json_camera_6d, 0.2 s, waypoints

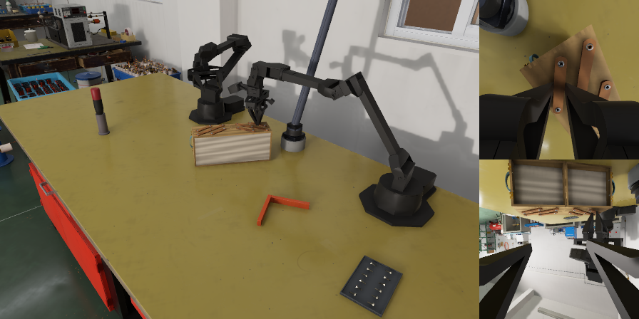R -110 -286 1366, 33 73 -60, 94 -15 32, 66. L 66 -142 1288, 0 86 51, -40 46 -79, 12. Camera 664, 1 -86 -50
{"right": {"position": [-0.110, -0.286, 1.366], "rotation": [-0.138, 0.668, 0.731, 0.936, -0.155, 0.317], "gripper": 0.066}, "left": {"position": [0.066, -0.142, 1.288], "rotation": [0.917, 0.206, -0.342, -0.399, 0.462, -0.792], "gripper": 0.012}}

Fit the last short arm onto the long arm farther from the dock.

{"right": {"position": [-0.110, -0.287, 1.366], "rotation": [-0.135, 0.671, 0.729, 0.936, -0.156, 0.316], "gripper": 0.066}, "left": {"position": [0.065, -0.142, 1.287], "rotation": [0.919, 0.203, -0.337, -0.394, 0.458, -0.797], "gripper": 0.018}}
